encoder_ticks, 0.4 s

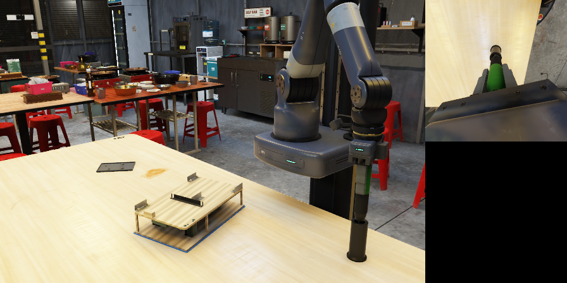R joints -65 37 104 0 40 138, 221 352 952, 0 1 -100, -96 -30 -1, 30. Torso joints 588. Base. Camera 1016 822 1332, -57 -77 -29, -79 61 -3
1307,2464,3229,2049,2501,3618,30,588,0,0,2048

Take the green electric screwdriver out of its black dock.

1306,2380,3208,2048,2604,3620,0,588,0,0,2048
